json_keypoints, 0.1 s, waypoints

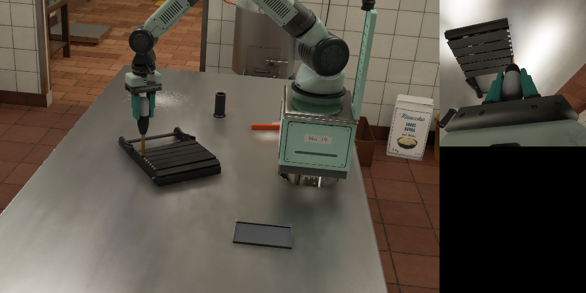R 506 85 182, 0 1 -100, 80 60 1, 34. Camera 143 1740 874, 7 -90 -42, -99 -11 6
{"arm": {"points": [506.1, 83.6, 301.5, 484.3, 69.2, 181.3, 527.4, 101.5, 181.7]}}

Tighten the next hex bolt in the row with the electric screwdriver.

{"arm": {"points": [504.6, 84.0, 299.1, 496.6, 79.5, 179.0, 512.6, 91.5, 179.2]}}
